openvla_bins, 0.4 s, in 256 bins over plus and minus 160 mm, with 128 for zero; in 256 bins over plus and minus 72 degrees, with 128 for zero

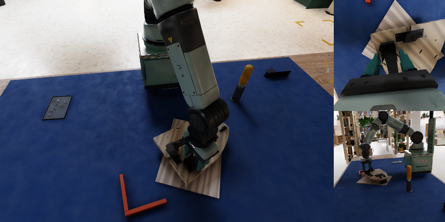R 90 155 576, -2 66 75, -57 -62 53, 52. Camera 633, 2 -66 -75

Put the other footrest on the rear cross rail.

162 108 109 129 131 129 127
